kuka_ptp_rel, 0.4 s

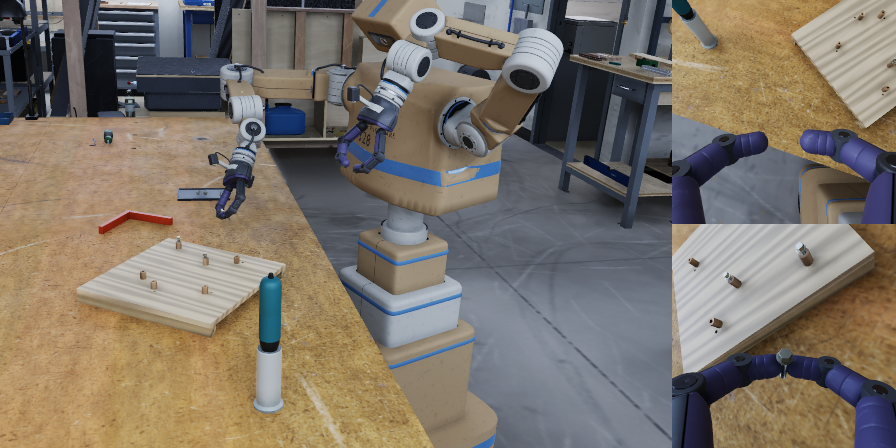R joints 95 33 -100 111 -41 -27 -111, 497 -74 839, 53 47 -70, 11 -86 -49, 2, tips 0 -10 130, 0 9 130. L joints 157 48 -116 120 -78 16 -111, 428 322 1057, 53 0 -85, 0 -100 0, 23, tips 0 20 130, 0 -19 131. Torso joints 378. Base. Camera 1189 1385 1440, -53 -77 -35, -83 55 5

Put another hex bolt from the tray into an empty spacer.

R: PTP_REL {A1 -0.60, A2 -11.31, A3 -6.87, A4 -7.55, A5 14.76, A6 -7.24, A7 -26.15}
R: GRIP(0.0)
L: PTP_REL {A1 -0.18, A2 0.10, A3 -0.06, A4 0.24, A5 0.13, A6 -0.23, A7 0.16}
L: GRIP(22.6)
SET_torso({t1 1.5})
